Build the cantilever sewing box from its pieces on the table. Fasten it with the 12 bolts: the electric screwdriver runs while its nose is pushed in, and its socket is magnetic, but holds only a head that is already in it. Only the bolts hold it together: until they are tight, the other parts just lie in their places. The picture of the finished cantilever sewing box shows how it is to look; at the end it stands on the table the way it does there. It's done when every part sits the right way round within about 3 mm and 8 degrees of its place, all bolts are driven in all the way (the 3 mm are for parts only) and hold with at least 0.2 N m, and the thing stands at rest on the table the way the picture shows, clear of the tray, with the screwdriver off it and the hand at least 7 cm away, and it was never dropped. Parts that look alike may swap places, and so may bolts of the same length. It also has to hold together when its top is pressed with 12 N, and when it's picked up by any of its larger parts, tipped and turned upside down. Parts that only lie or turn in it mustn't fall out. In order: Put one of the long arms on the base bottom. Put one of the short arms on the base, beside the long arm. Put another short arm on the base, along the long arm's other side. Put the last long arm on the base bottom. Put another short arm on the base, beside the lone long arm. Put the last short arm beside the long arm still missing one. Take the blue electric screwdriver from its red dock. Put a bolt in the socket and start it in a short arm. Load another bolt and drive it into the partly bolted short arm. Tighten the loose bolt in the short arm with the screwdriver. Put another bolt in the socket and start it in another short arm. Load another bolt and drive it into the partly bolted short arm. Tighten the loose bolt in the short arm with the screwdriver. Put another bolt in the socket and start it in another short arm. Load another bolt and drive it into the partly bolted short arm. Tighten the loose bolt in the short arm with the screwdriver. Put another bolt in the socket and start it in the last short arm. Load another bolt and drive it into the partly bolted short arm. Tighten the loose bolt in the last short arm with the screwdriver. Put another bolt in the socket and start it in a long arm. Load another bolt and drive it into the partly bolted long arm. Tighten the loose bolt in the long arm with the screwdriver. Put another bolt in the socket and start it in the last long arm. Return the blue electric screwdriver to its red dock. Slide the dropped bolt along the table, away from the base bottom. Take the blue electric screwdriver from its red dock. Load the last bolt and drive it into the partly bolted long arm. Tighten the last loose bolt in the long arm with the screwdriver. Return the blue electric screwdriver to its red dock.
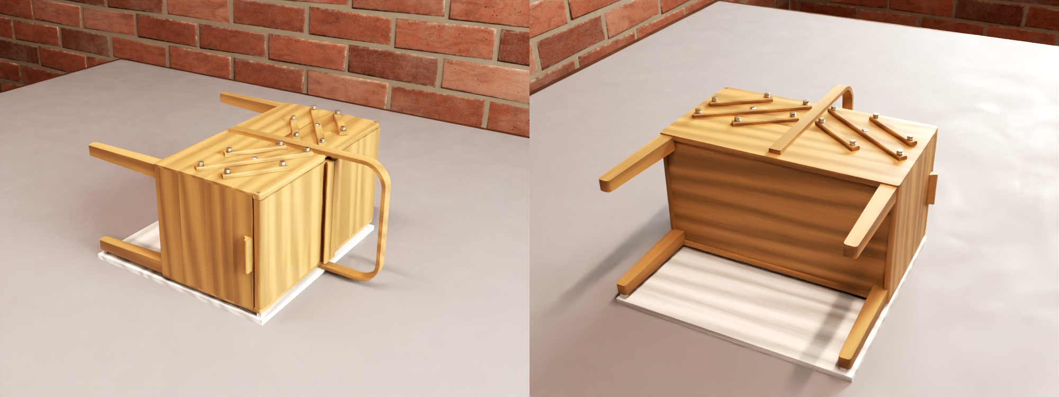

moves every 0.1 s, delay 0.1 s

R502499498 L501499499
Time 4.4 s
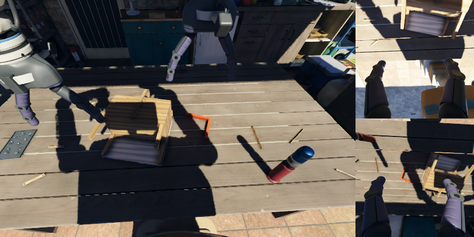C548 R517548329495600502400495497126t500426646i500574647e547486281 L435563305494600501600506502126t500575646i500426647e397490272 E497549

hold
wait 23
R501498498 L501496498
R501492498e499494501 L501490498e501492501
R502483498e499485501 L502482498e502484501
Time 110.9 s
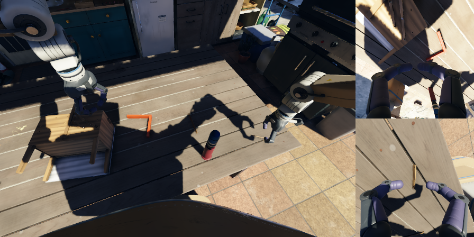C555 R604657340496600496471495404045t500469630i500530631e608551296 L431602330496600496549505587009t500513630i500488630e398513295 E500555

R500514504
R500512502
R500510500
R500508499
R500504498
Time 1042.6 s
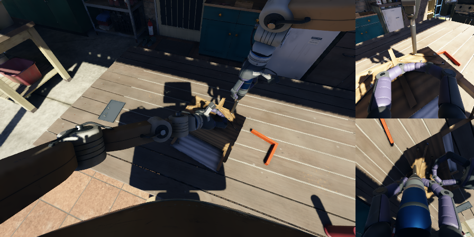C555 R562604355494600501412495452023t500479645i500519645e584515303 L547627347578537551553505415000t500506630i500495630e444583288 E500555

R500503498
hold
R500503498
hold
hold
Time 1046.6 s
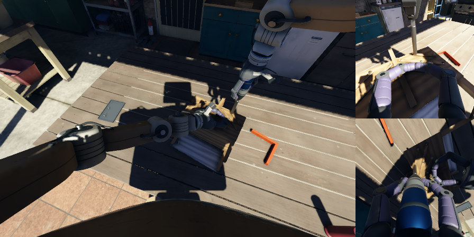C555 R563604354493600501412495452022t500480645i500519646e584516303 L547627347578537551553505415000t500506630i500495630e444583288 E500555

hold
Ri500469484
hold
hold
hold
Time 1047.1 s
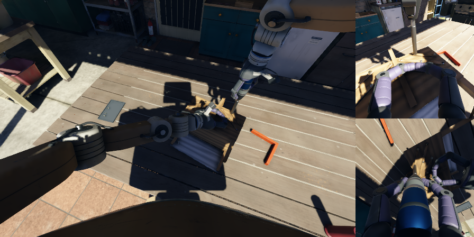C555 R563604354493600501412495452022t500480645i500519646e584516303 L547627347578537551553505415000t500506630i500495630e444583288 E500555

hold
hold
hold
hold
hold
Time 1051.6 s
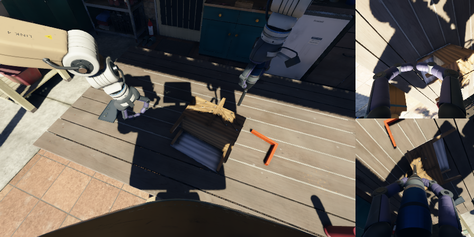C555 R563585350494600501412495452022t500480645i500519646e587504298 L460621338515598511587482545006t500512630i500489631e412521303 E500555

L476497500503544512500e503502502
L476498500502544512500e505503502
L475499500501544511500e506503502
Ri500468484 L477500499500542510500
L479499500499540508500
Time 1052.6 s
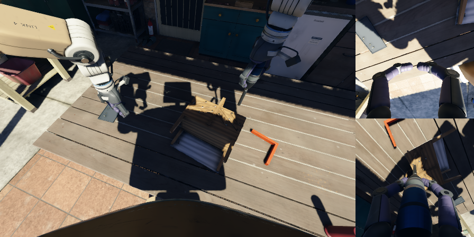C555 R563585350494600501412495452022t500480645i500519646e587504298 L439620343496600505577506436007t500512630i500489631e416519303 E500555

hold
hold
B500501499
B500507496
Rt500520492 B500515490
B501525484
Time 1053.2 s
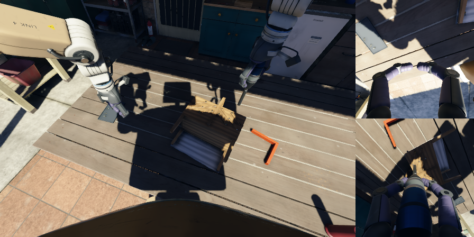C555 R563585350493600501412495452022t500480645i500519646e586504299 L439620343496600505577506436007t500512630i500489631e415519303 E500555

B501534478
B502542472
B502549468
B503556464
B503562459
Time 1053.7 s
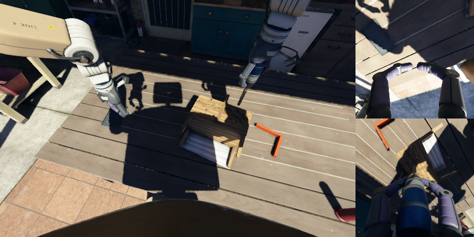C555 R562585350494600501412495452022t500479645i500519646e586504299 L439620343496600505577506436007t500512630i500489631e415519304 E500555

B503565457
B504570454
B504571454
B504572453
R500498498 B504572453
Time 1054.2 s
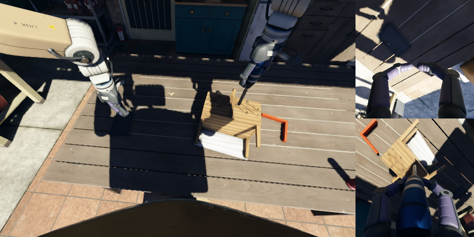C555 R563585350494600501412495452022t500479645i500519646e589504300 L440620343496600505577506436007t500512630i500489631e418519302 E500555

B504570454
B504567456
B503564458
B502557463
B502551467
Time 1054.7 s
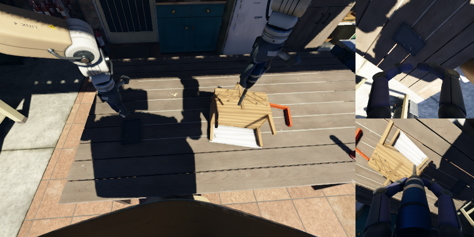C555 R563585350494600501412495452022t500479645i500519646e589504300 L440620343497600505577506436007t500512630i500489631e419519302 E500555

B502544471
B502535477
B501527483
B500517489
L502498498
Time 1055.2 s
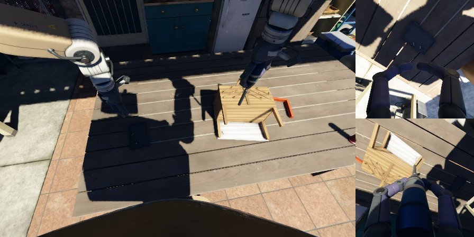C555 R563585350494600501412495452022t500479645i500519646e588504298 L440620343497600505577506436007t500512630i500489631e418519303 E500555

hold
hold
hold
hold
hold
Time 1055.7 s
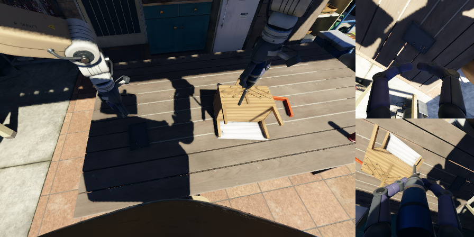C555 R563585350494600501412495452022t500479645i500519646e586504298 L440620343496600505577506436007t500512630i500489631e416519303 E500555

hold
hold
hold
hold
hold
L499502498
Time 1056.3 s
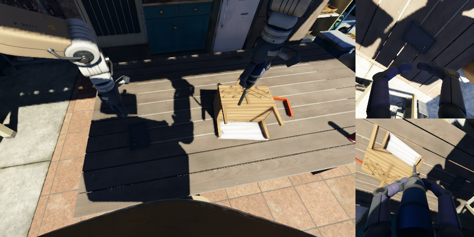C555 R563585350494600501412495452022t500479645i500519646e587504298 L440620343497600505577506436007t500512630i500489631e416519303 E500555

L499509498
L499520498
L500530497e504528506
L499537497
L498542497
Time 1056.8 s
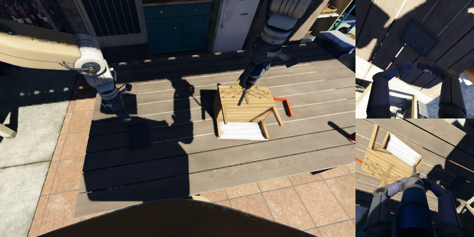C555 R563586350494600501412495452022t500479645i500519646e587505299 L439633343496600504577506436007t500512630i500489631e417529305 E500555

L498546497
L498545498
L499543498
L498539499
L499532500
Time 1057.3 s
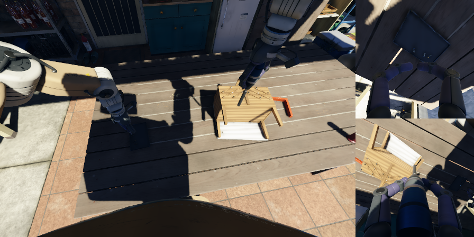C555 R563586350494600501412495452022t500479645i500519646e587505298 L439657342496600504577505436007t500512630i500489631e423548306 E500555

L499522500
L499513499
hold
hold
L500498498
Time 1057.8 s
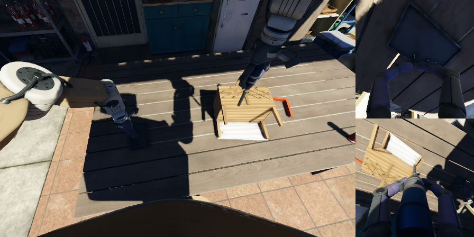C555 R563586350494600501412495452022t500479645i500519646e587505299 L438664343496600505577506436007t500512630i500489631e425554305 E500555

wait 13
L500499499t500501500i500499500
L501504501505502498500
L503509503510503497500t500502500i500498500
L504511503512503496500t500501500
L504510503511503496500
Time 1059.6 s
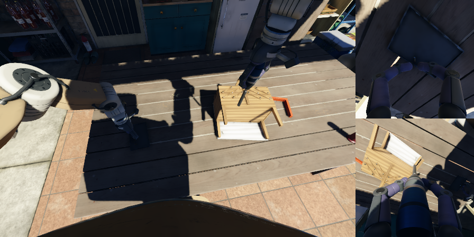C555 R563586350494600501412495452022t500479645i500519646e587505298 L439666344499599511575509435009t500513630i500488631e423555304 E500555

L503506501508503497500
hold
L500499499
hold
hold
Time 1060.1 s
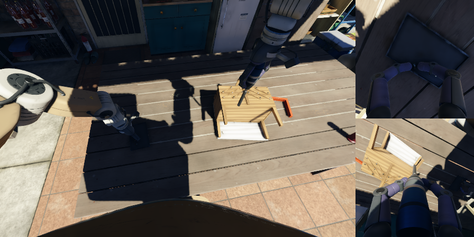C555 R563586350494600501412495452022t500479645i500519646e587505299 L441669346503597522573513433011t500514630i500487631e419556303 E500555

L500499498
L500500498
L500501499
L500501499
L499501499
L499501499500499500500
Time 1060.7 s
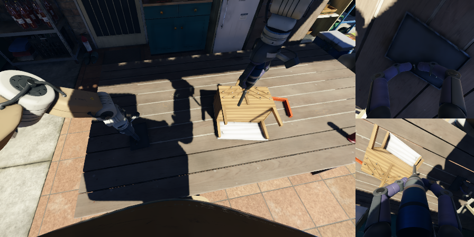C555 R563586350494600501412495452022t500479645i500519646e587505299 L441670346503597522573513433011t500514630i500487631e420557303 E500555

hold
L500498499500500500500
L500498498
hold
hold
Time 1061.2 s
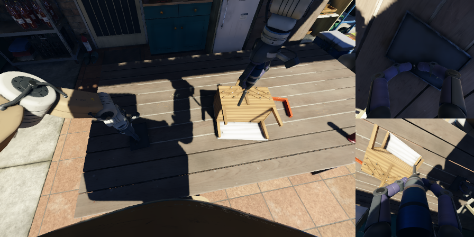C555 R563586350494600501412495452022t500479645i500519646e587505299 L441671346503598522574513434011t500514630i500487631e420558303 E500555

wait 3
Lt500495500i500506499
hold
Lt500495500i500505500
Lt500496500i500505500
Lt500500499i500502499
Lt500499498i500505496
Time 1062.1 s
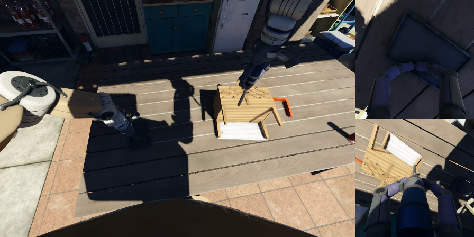C555 R563586350494600501412495452022t500479645i500519646e587505299 L441671346503598522574513434001t500509630i500491631e420558303 E500555

hold
L500499499t500497498i500505497
L501499499i500505498
L502499500
L502499501499500499500
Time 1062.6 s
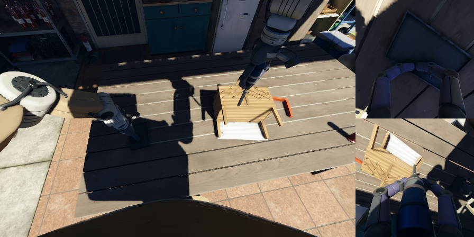C555 R563586350494600501412495452022t500479645i500519646e587505299 L441671346503598522574513434001t500510629i500492630e420558303 E500555

L503498502
L503499503499500498500
L503499503498500497500
L502499502498500497500t500497499
L502499501499500498500
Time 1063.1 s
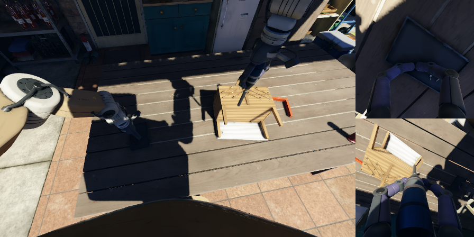C555 R563586350494600501412495452022t500479645i500519646e587505299 L442671348506598520574509433001t500510629i500492630e422559303 E500555

L502499500499500499500
hold
hold
hold
Ri500469483
Lt500498499i500504498
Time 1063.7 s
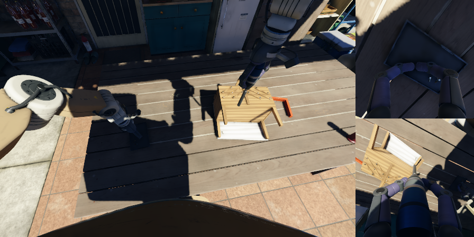C555 R563586350494600501412495452022t500479645i500519646e587505299 L443671348508598518574506433001t500510630i500492630e423560302 E500555

Lt500499500i500501500
Lt500501500i500499500
Lt500504500i500496500
hold
Lt500503500
Lt500502500
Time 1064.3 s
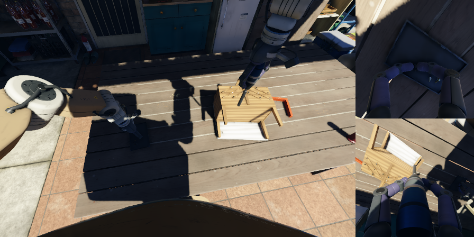C555 R563586350494600501412495452022t500479645i500519646e587505299 L443671348508598518574506433007t500512629i500489630e423560302 E500555

hold
Li500499500
L497498496t500499500
L496497494i500501500
L497498496i500501500
Lt500498499i500504498
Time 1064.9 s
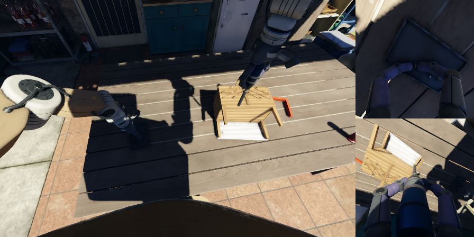C555 R563586350494600501412495452022t500479645i500519646e587505299 L442671347508598518574506433009t500513629i500488630e421559302 E500555

Lt500499501i500499501
Li500500501
Lt500496501i500503501
Li500505500
Lt500496500
Lt500496500i500504500
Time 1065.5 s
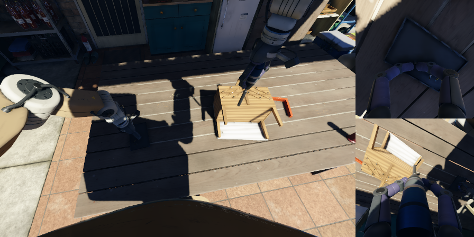C555 R563586350494600501412495452022t500479645i500519646e587505299 L442671347508598518574506433000t500509630i500492630e421559302 E500555

Lt500499500i500501500
Lt500500499i500503498
Lt500499498i500505497
hold
Lt500497499
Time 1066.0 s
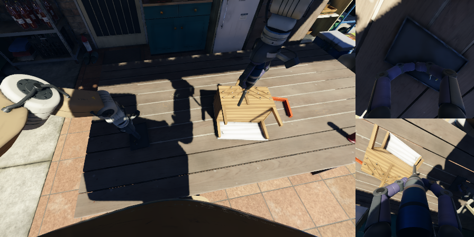C555 R563586350494600501412495452022t500479645i500519646e587505299 L442671347508598518574506433000t500508629i500494630e421559302 E500555

hold
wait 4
R497498497 L499496499
R490498495e491498501 L499491498
R483497493 L499484498499495500500
R479497491 L499479498495484501500
